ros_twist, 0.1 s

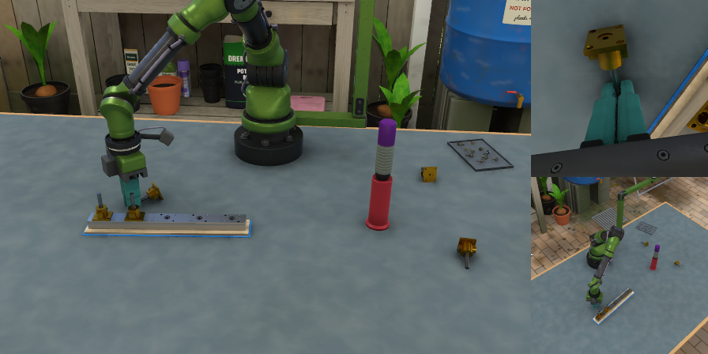R 285 -258 13, 0 0 -100, 77 64 0, 6. Camera 1293 145 668, -86 -10 -50, -11 99 -1

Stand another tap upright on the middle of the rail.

twist: {linear: {x: -0.001, y: 0.009, z: 0.037}, angular: {x: -0.08, y: -0.05, z: 0.00}}
gripper: {position: 0.008}
